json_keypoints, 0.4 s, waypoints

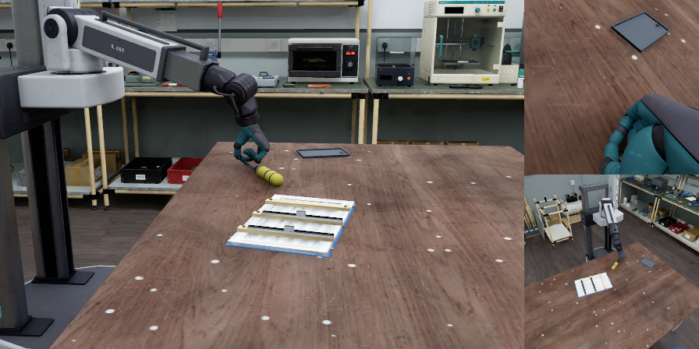R 560 -136 772, -43 1 -90, 79 49 -38, 0, tips 19 42 103, 20 53 102, 7 33 76, -8 29 68, -17 31 61. Base. Camera 745 -1701 1165, -8 96 -26, 100 8 0
{"arm": {"points": [612.1, -137.0, 880.2, 552.1, -141.2, 775.9, 567.8, -131.4, 768.3], "thumb": [18.8, 42.5, 103.4], "index": [19.7, 53.1, 102.1], "middle": [7.0, 33.3, 76.0], "ring": [-8.2, 29.4, 68.3], "little": [-17.4, 31.1, 61.1]}, "base": [0.0, 0.0, 0.000]}

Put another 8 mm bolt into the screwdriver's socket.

{"arm": {"points": [597.2, -146.3, 884.3, 553.0, -141.6, 772.4, 569.6, -131.3, 768.1], "thumb": [18.6, 47.0, 99.9], "index": [20.4, 49.1, 99.8], "middle": [6.9, 33.3, 76.0], "ring": [-8.4, 29.3, 67.6], "little": [-16.3, 31.0, 62.9]}, "base": [-0.3, 0.1, 0.000]}
